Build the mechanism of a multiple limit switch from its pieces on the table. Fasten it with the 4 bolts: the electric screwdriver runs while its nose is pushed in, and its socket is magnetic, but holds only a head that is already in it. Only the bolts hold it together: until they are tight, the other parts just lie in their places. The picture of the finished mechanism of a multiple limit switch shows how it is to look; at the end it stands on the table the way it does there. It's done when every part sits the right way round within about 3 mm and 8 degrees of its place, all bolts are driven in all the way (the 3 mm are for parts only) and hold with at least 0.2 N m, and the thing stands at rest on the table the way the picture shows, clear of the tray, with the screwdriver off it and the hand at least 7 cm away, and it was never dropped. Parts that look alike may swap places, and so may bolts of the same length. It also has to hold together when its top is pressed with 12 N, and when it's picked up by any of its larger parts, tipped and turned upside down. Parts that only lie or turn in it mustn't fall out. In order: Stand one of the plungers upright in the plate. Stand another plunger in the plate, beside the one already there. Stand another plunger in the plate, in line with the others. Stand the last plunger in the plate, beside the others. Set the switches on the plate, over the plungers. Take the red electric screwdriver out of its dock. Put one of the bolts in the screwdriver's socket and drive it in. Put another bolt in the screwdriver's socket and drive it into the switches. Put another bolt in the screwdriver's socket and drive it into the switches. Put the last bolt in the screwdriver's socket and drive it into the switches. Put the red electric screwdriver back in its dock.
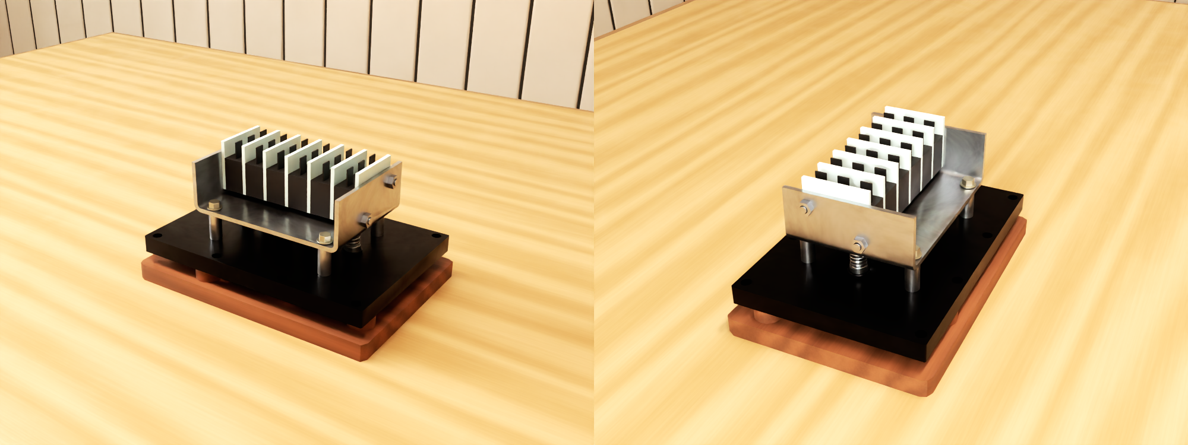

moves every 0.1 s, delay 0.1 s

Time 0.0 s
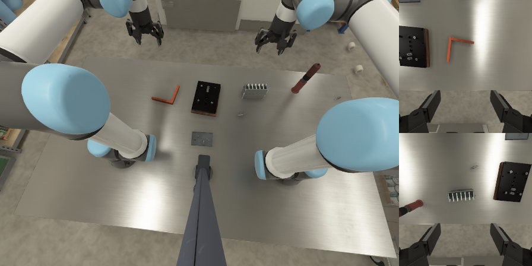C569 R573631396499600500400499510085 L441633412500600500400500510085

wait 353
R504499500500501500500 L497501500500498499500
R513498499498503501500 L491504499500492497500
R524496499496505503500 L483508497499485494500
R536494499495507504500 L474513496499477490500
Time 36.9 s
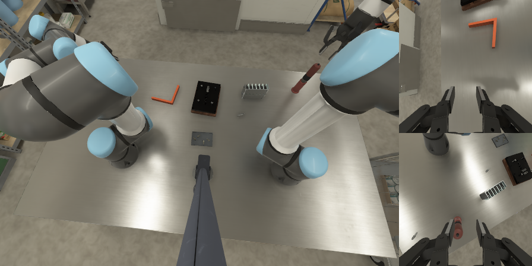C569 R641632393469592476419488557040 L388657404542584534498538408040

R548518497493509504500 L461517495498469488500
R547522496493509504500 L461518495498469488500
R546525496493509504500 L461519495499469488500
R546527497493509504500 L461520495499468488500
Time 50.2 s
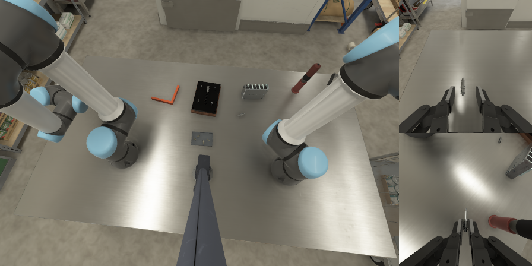C569 R657674373460591489441484579011 L338692397507570571599500490040

R450490492509495493500
R449490492509495493500
R451491493508495493500
R452493495509495493500
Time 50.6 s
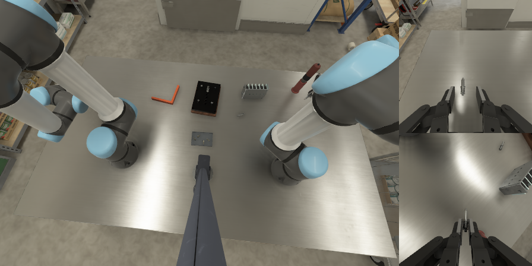C569 R633669369472596499432481571011 L338692397507570571599500490040

R451494496509495493500
R451494496509495494500
R452494496509495494500
R452496495510495493500
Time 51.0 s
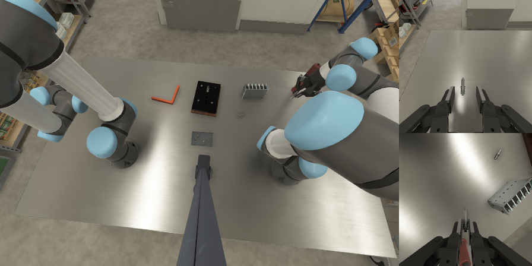C569 R614667368481598509426480564011 L338692397507570571599500490040

R451497497510495493500
R449498500510494493500
R451498502509494494500
R451498502509495494500
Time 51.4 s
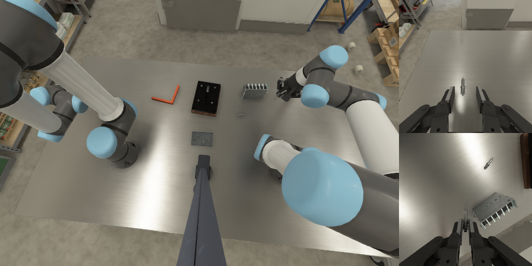C569 R592667367491597522419480555011 L338692397507570571599500490040

R451499504510495494500
R449500506510494493500
R449500507510494493500
R451501507510495493500
